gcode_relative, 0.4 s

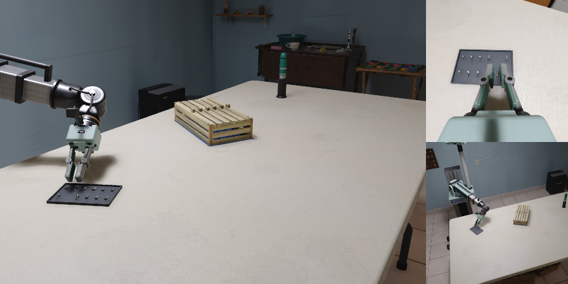R 623 145 40, 44 -69 -57, -84 -54 0, 12. Base. Camera 1403 -390 449, -53 77 -35, 82 57 -1

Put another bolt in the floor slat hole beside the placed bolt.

G91 G1 X0.1 Y0.0 Z-9.5 A0.0 B0.0 C-0.4 S11.8
